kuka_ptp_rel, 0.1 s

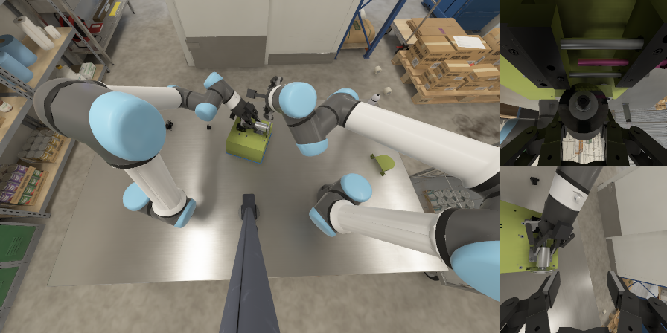R joints 41 -20 125 147 112 132, 375 -86 357, 71 12 -69, 70 -22 68, 64. L joints 22 15 116 132 45 -88, 420 -51 147, -25 -66 -71, 94 -35 0, 38. Camera -102 -2 840, 39 -1 -92, -3 -100 0

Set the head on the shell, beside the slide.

L: PTP_REL {A1 0.03, A2 0.11, A3 0.07, A4 0.21, A5 0.00, A6 0.03}
L: GRIP(0.0)
